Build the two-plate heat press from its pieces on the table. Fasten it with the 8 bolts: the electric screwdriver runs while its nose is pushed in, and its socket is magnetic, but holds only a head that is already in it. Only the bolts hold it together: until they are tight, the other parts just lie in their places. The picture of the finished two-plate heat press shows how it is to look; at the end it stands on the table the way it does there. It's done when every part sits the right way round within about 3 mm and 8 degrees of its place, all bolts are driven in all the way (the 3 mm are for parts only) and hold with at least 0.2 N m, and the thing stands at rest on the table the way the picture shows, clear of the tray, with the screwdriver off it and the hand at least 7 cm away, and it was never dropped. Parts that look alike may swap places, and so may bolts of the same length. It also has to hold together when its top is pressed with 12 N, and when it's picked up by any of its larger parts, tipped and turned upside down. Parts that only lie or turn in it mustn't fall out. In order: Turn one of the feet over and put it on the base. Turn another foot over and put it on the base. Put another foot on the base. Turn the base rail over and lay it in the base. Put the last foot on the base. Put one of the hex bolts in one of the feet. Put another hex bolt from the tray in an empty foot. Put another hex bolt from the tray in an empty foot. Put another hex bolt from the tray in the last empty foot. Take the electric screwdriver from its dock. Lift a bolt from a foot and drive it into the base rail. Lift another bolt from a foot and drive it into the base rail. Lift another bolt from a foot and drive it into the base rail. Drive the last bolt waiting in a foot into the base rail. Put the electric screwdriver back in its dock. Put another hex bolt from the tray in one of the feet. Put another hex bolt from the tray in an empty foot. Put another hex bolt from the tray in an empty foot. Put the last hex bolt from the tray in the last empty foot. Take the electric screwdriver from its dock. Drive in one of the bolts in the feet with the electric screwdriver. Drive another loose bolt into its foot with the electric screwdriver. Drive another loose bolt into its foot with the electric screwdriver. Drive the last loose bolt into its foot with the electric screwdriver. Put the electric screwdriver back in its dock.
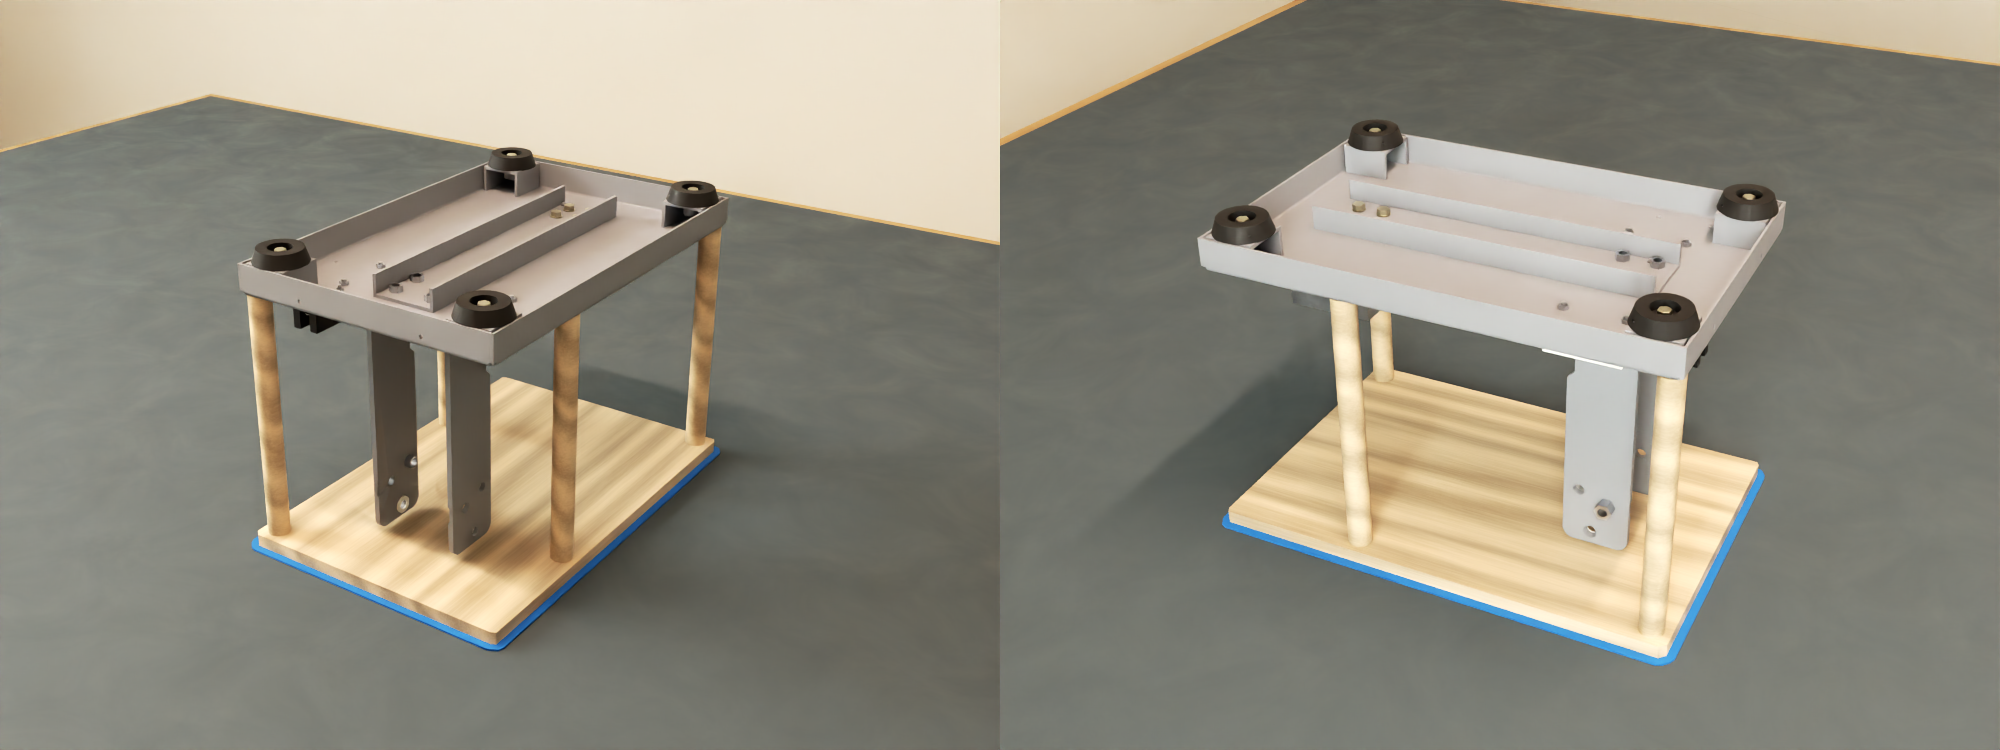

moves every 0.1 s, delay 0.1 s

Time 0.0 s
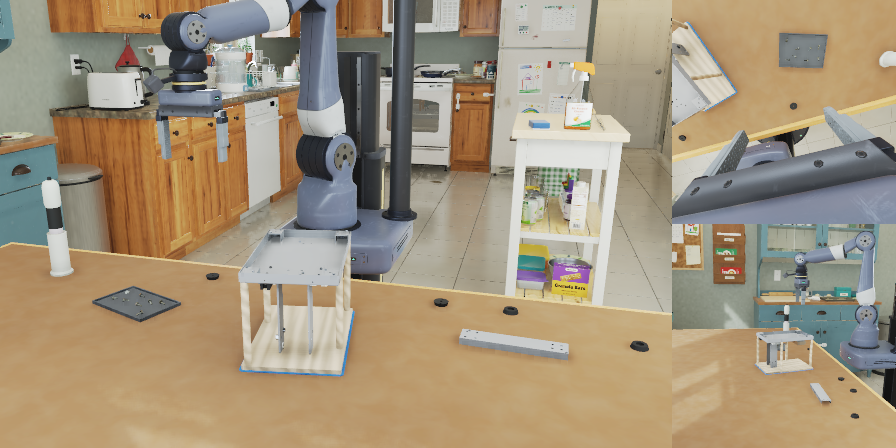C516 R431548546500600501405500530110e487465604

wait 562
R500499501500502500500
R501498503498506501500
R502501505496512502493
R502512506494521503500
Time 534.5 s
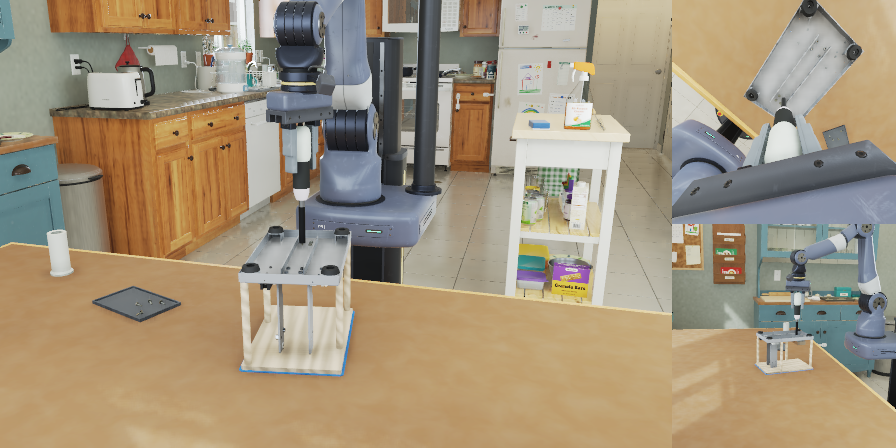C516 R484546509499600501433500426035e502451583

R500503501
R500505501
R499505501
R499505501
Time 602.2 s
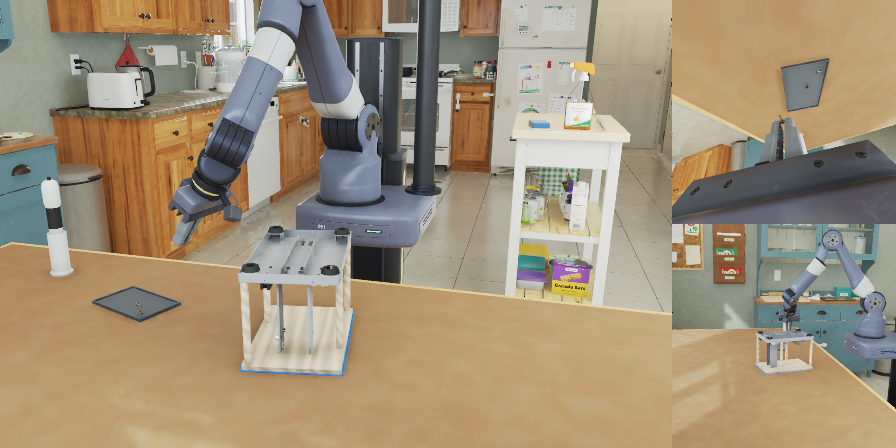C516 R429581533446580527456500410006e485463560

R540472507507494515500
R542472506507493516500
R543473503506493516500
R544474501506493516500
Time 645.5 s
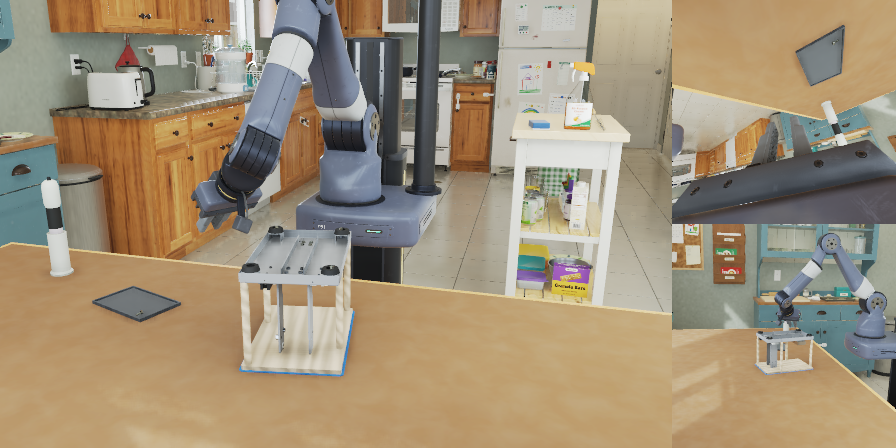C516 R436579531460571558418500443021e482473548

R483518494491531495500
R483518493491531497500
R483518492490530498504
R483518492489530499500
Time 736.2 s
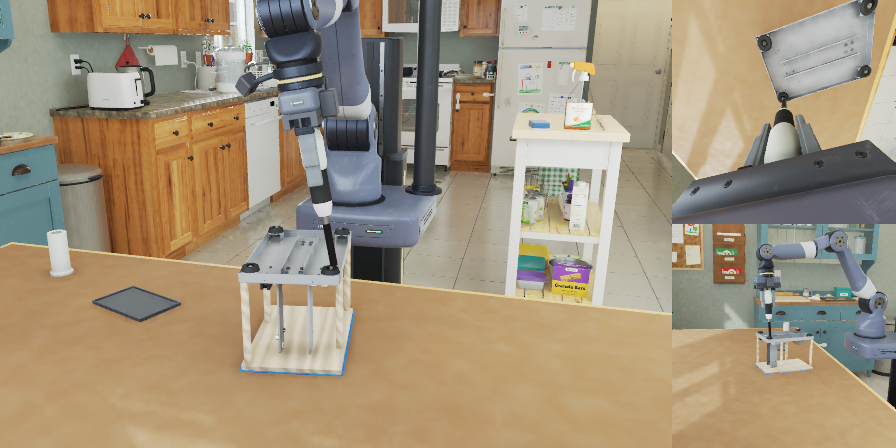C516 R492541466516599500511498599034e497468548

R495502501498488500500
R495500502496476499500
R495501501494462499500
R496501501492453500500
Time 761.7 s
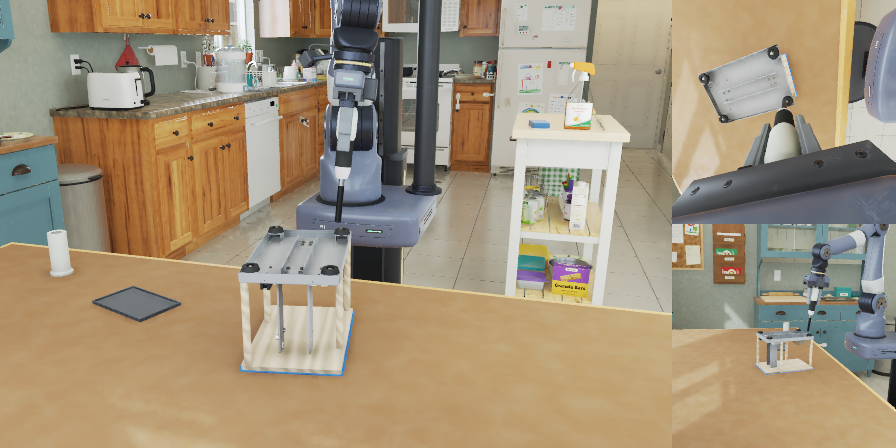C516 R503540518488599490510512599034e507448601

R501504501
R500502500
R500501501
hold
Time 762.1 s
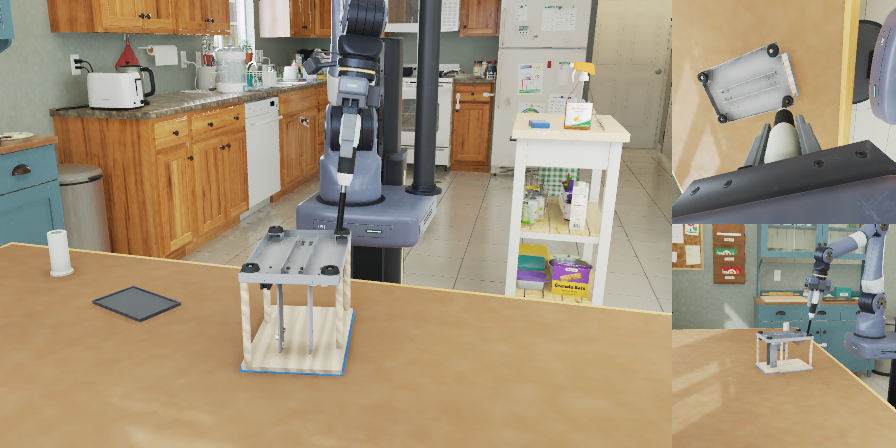C516 R504542518488599489510512599034e507448601

R501500502
R502500503
R502500503
R501501503
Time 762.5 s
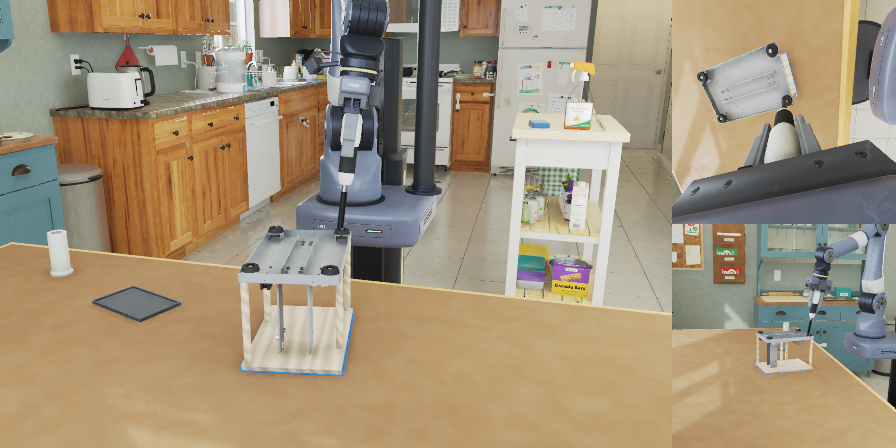C516 R505541518488599489510512599034e507448601

R501501502500499500500
R502502503500492502500
R503502504501482504500
R503502504503468505500
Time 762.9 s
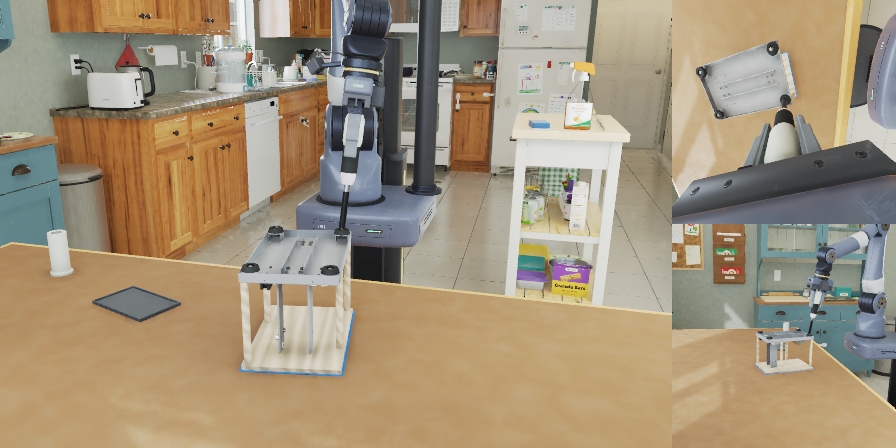C516 R506542520486598487491512599034e507448603

R502502503505455507500
R500501501507450507500
R499501500508449506500
R497501498509449504500
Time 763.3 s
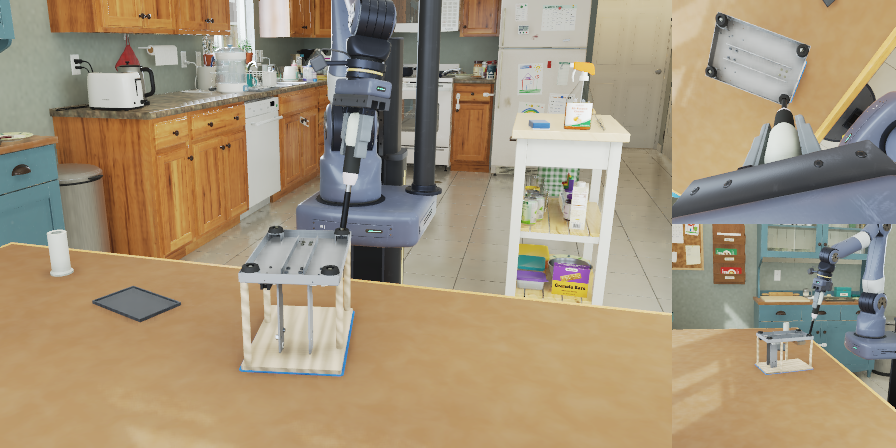C516 R506542520486598487433501574034e507448604

R496500497509449502500
R494500495510449500500
R493500493510449498500
R492501492510449496500
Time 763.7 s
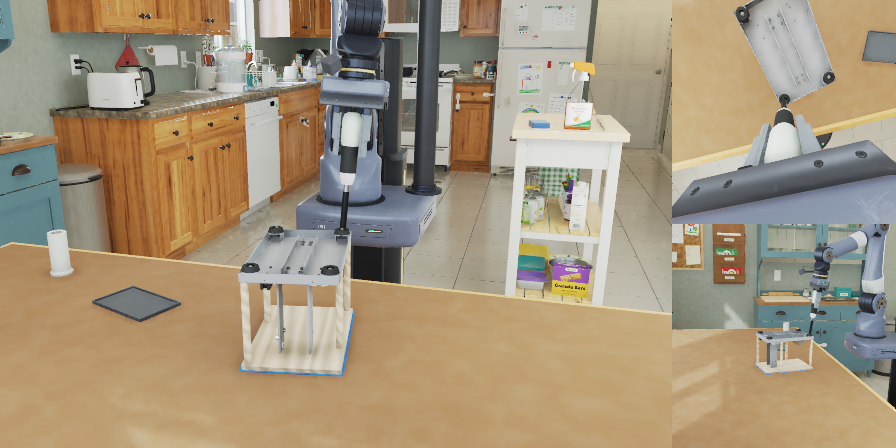C516 R504541518494600493400494507034e507448599

R492501492508449496500
R495502495505450497500
R498502498502455499500
R499501500500471500500
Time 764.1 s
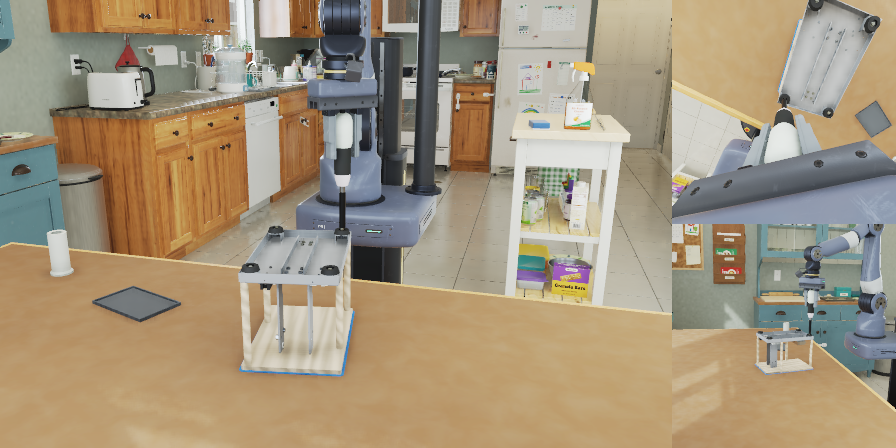C516 R502542516500600500421500439034e506448593

R499501500499488500500
hold
R500501500500500500500
hold
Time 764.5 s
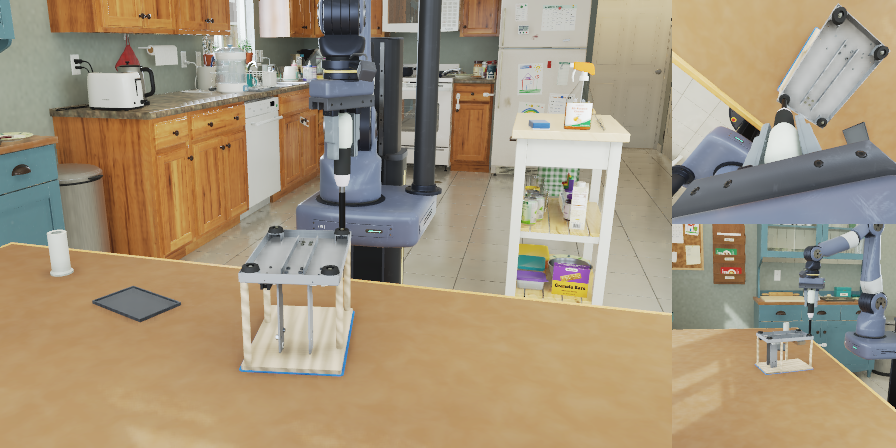C516 R502542516500600500428500431034e506448593

hold
hold
hold
R500502501499501500500
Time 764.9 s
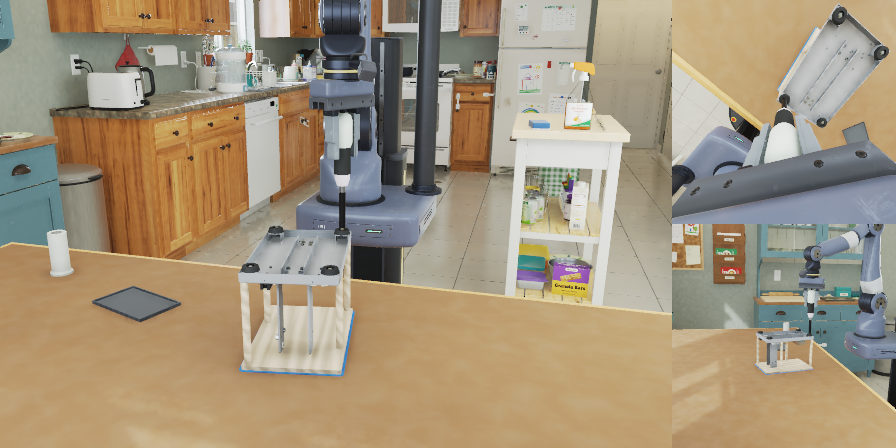C516 R502542516500600500428500431034e507448593

R501502506495505501500
R503501510491511502500
R503501512490521501500
R502502510493531499500
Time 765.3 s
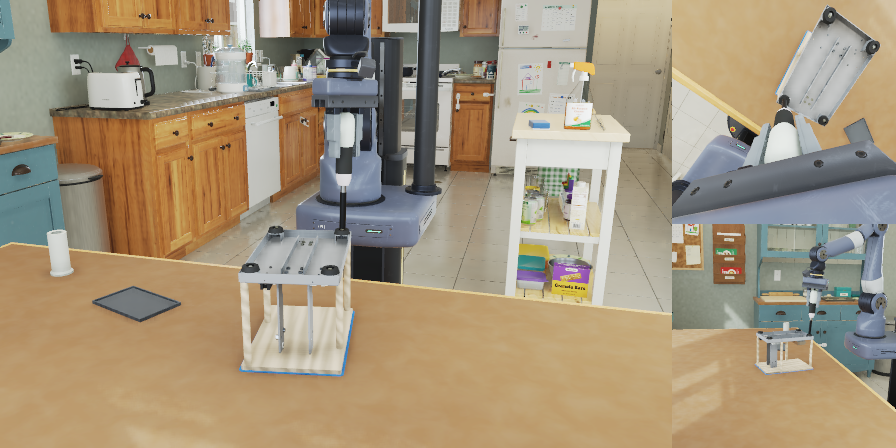C516 R503542519497599488414491450034e507448602

R501500505495541497500
R500500502497548494500
R499500501498549493500
R499500499499543494500
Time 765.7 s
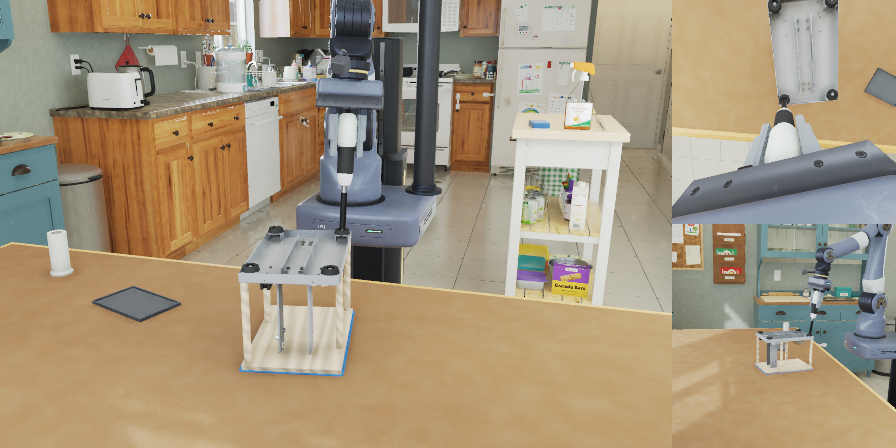C516 R503542520495599486400496509034e507448605

R499500496504510497500
R497499492508472500500
R496499490510454500500
R497499491509452499500
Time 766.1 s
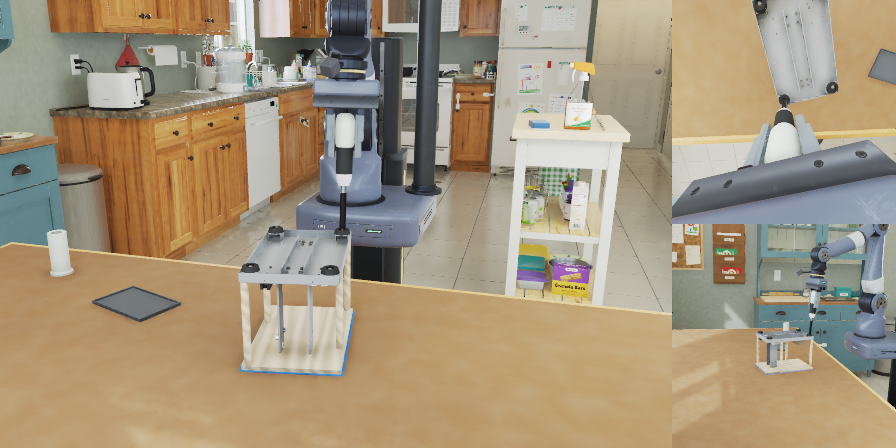C516 R503542517498600495401498488034e507448597

R498500494506450499500
R499500499502452500500
R500500502500470500500
hold
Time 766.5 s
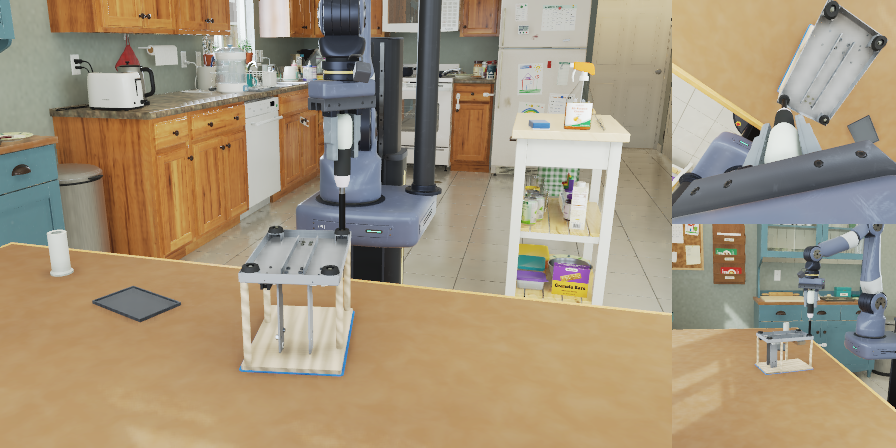C516 R502542516500600499427500432034e506448593

hold
hold
hold
hold
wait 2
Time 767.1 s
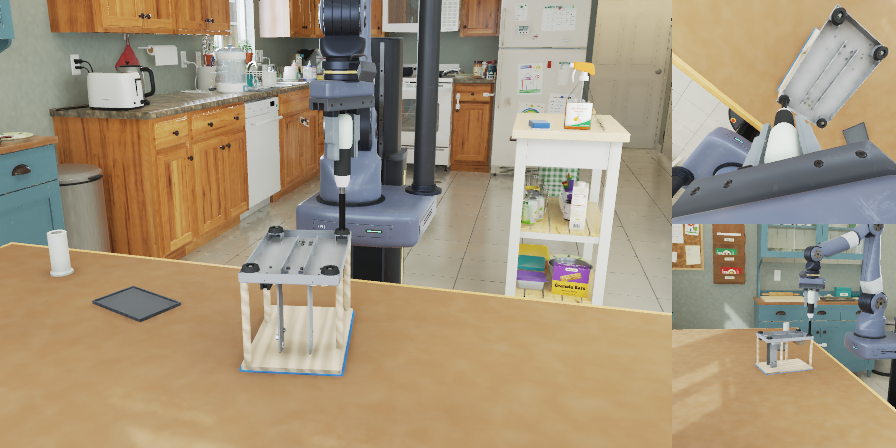C516 R502542516500600499427500431034e506448593

hold
hold
hold
hold
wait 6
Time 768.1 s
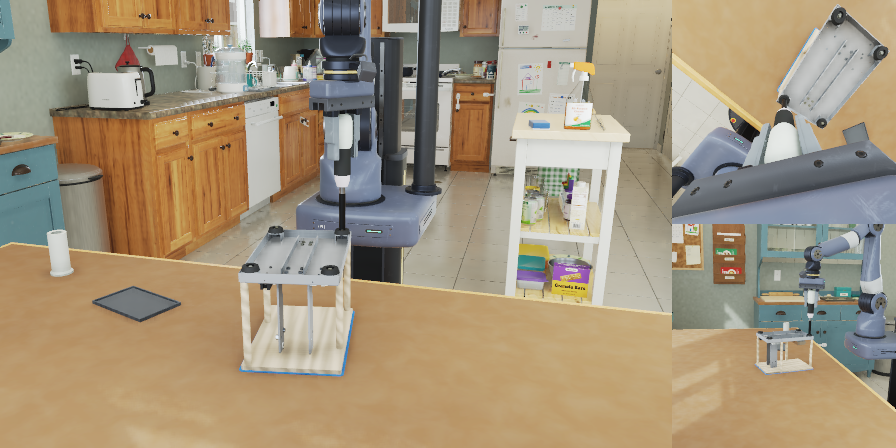C516 R502542516500600499427500431034e507448593

hold
hold
hold
hold
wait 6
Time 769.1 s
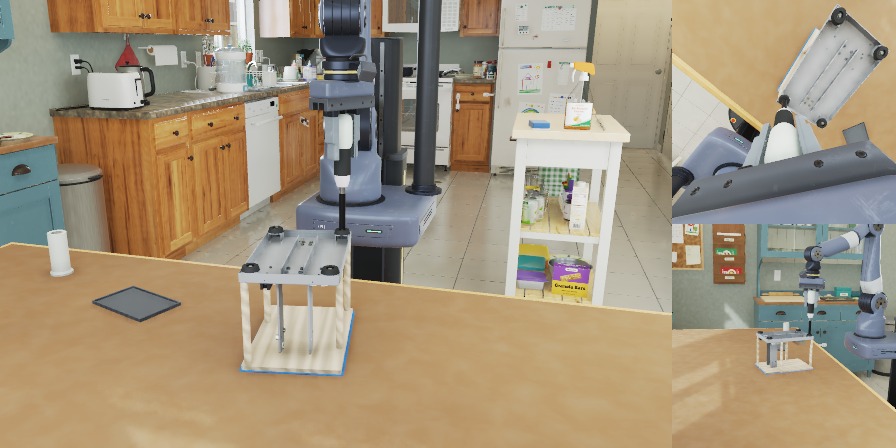C516 R502542516500600499427500431034e507448593

hold
hold
hold
hold
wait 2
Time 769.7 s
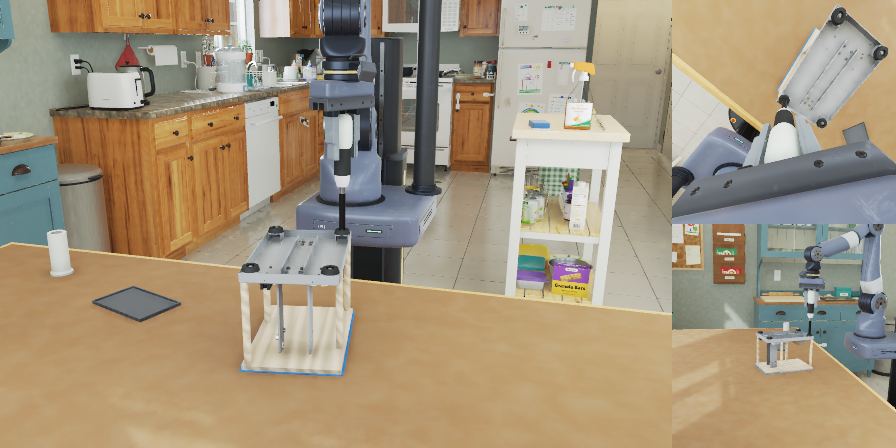C516 R502542516500600499427500431034e507448593

hold
hold
hold
hold
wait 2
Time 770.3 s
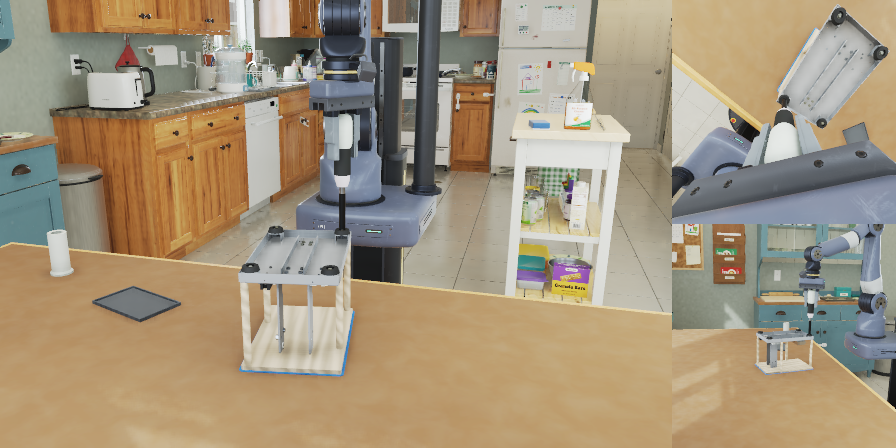C516 R502542516500600499427500431034e507448593

hold
hold
hold
hold
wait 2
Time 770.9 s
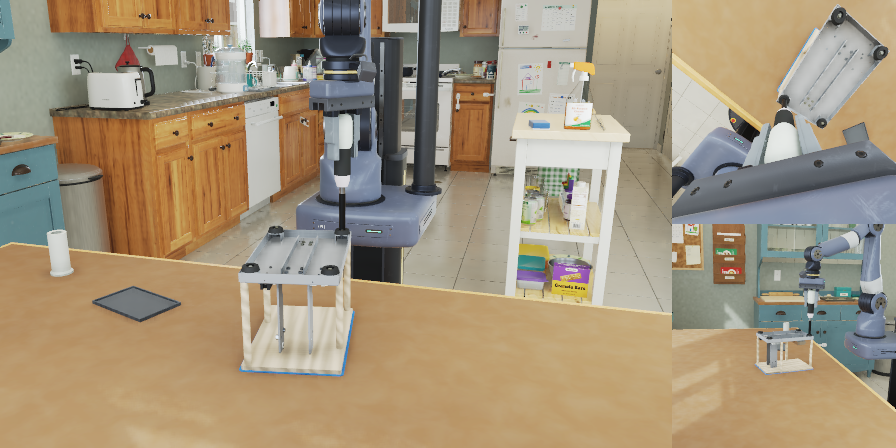C516 R502542516500600499427500431034e507448593

hold
hold
hold
hold
hold
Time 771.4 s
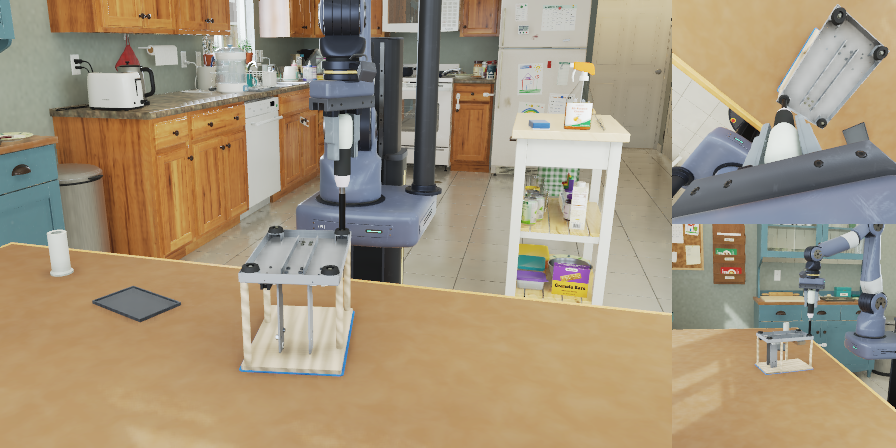C516 R502542516500600499427500431034e507448593

hold
hold
hold
hold
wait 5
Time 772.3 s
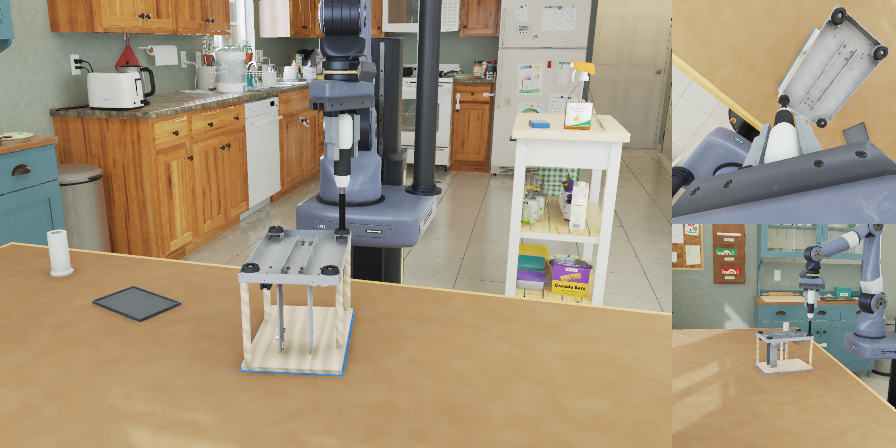C516 R502542516500600499427500431034e507448593

hold
hold
hold
hold
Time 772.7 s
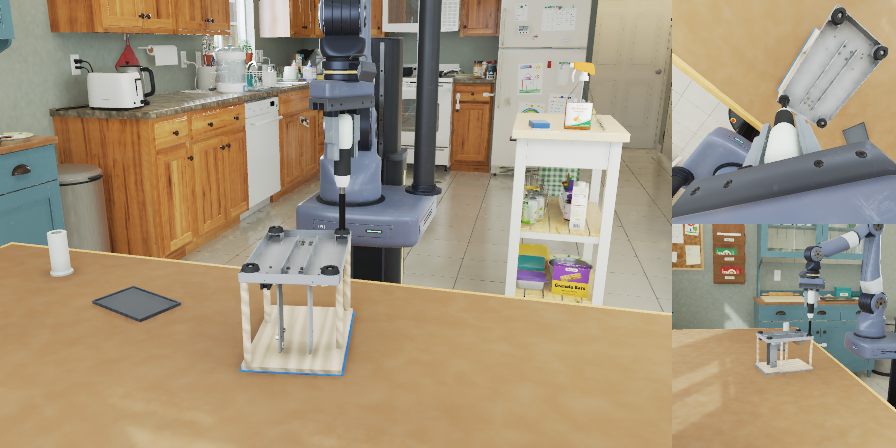C516 R502542516500600499427500431034e507448593

hold
hold
hold
hold
hold
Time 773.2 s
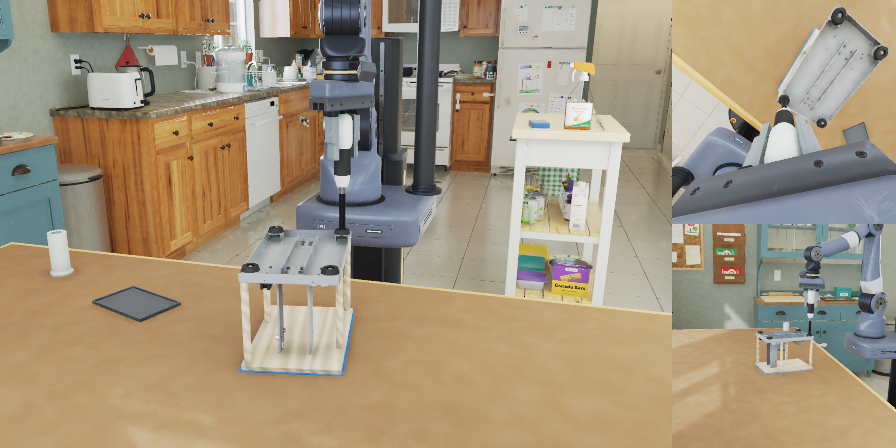C516 R502542516500600499427500431034e507448593

hold
hold
hold
R499502500
R499503500
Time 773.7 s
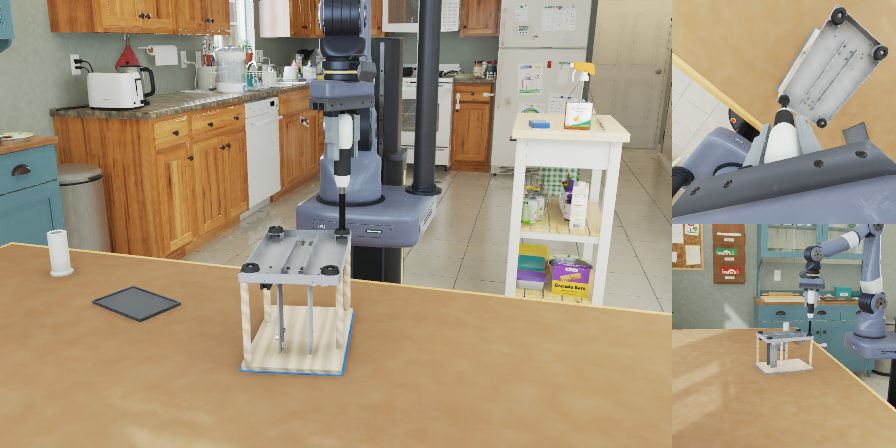C516 R502542516500600499427500431034e506448593

R499504501
R499505501
R499505501
R500505501
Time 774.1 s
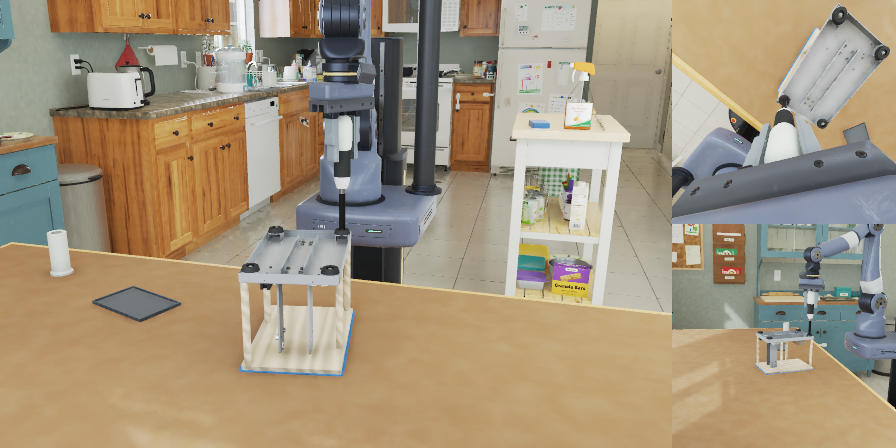C516 R502543516500600499427500431034e506448592

R500505501
hold
hold
hold
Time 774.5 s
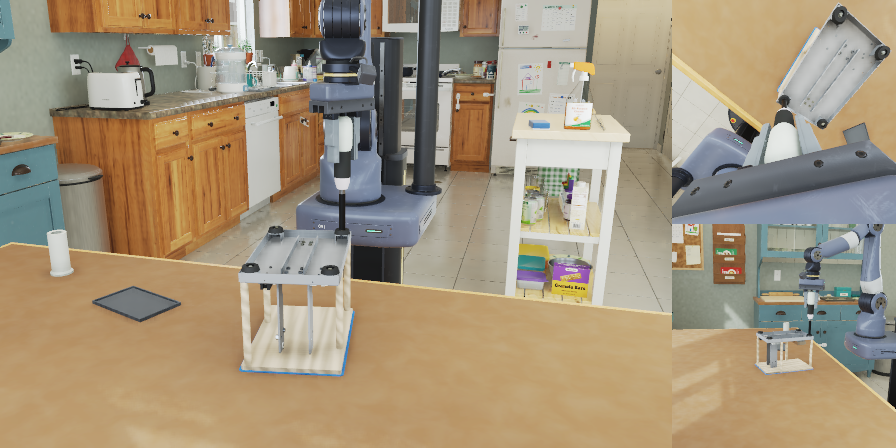C516 R502543516500600499427500431034e506448592

R499505501
hold
hold
hold
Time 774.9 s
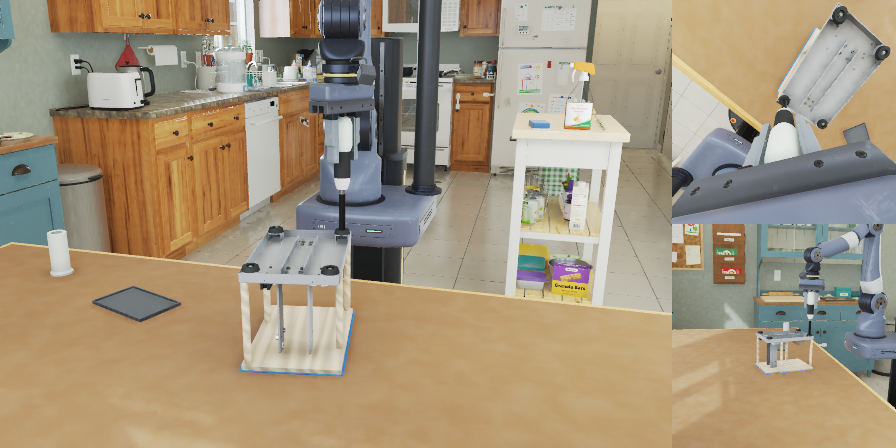C516 R502543516500600499427500431034e506448592

hold
R499505501
hold
hold
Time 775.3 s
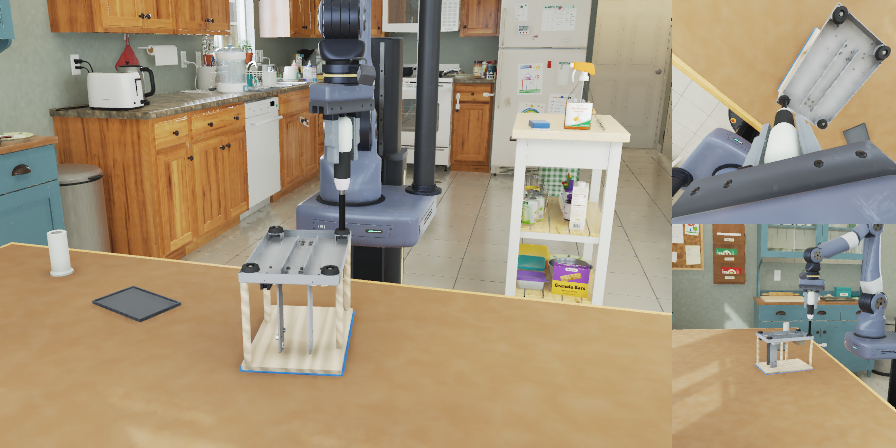C516 R502543516500600499427500431034e506448592

R500505501
hold
hold
hold
